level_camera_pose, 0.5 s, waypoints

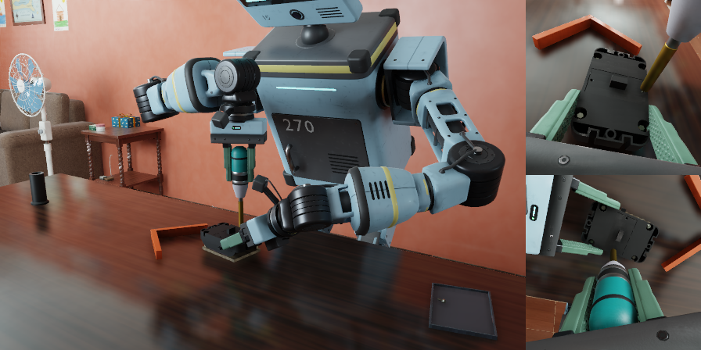R -50 252 988, 1 100 3, -99 0 15, 35. L -47 377 945, -63 50 59, 68 0 73, 74. Base. Camera 414, 0 25 97, 100 1 0
R488563497501600503401500515035 L488594486437550559568500573074 B500500500

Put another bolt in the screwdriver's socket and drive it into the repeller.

R488564497501600502401500515000 L488594486437550559568500573064
